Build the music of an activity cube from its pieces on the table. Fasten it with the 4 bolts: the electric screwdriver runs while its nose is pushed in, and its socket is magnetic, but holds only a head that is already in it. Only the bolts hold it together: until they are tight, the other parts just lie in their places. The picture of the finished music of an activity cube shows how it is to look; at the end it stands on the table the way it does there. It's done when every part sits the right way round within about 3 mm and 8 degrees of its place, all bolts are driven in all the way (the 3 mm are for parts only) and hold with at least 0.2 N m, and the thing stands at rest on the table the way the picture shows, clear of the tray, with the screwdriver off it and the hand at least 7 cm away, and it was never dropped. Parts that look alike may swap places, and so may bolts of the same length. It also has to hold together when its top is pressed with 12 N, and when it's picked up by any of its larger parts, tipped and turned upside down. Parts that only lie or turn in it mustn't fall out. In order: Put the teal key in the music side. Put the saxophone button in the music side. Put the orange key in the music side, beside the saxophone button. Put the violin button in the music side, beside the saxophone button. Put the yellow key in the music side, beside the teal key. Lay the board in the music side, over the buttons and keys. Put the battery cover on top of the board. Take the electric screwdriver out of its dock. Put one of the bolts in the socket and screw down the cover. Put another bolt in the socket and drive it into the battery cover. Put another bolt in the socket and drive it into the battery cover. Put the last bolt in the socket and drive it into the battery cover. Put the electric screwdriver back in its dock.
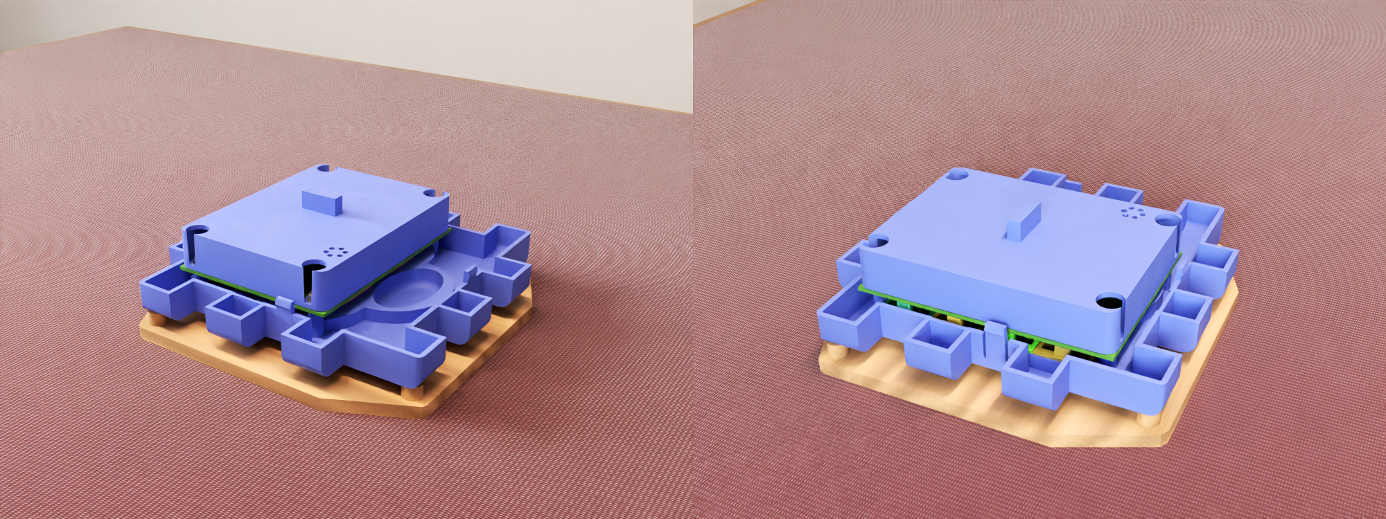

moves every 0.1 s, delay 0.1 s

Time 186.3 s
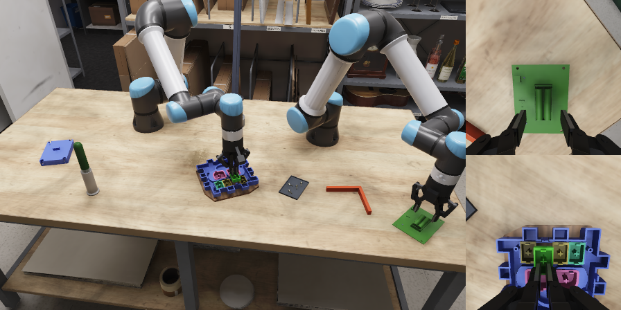C538 R504714500503600500405503470007 L662718443499600501562502421052

hold
hold
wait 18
R500501500
R500503500
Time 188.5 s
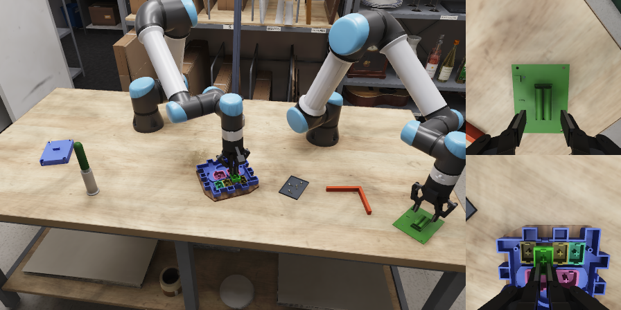C538 R504714500503600500405503470007 L662718443499600501562501421052

R500505500
R500506500
R500506500
R499505500
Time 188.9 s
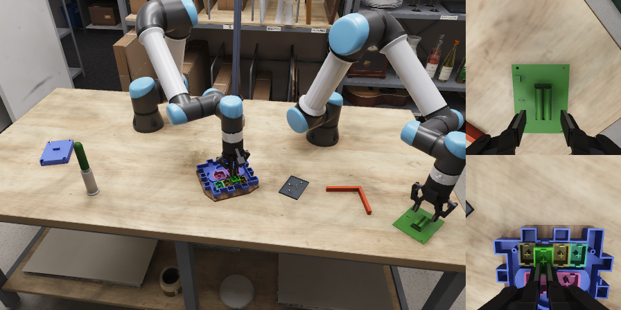C538 R504717500503600500405503470007 L662718443499600501562501421052

R499504500
R500504500
R500505500
R500505500
